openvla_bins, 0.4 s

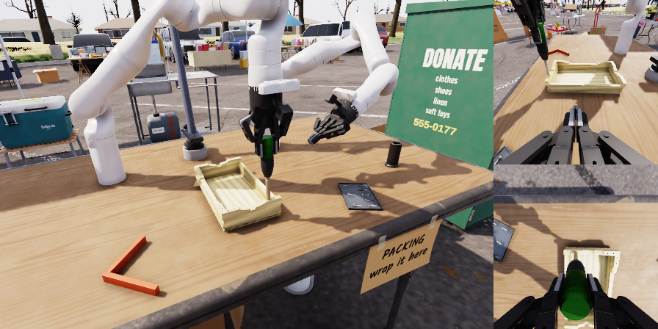R 50 -46 659, 6 90 42, -91 22 -35, 33. L 219 -86 856, -77 62 -10, -42 -38 83, 2. Camera 460, -4 -90 -43

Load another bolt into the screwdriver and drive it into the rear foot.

126 124 124 130 129 124 1 128 128 128 128 128 128 0
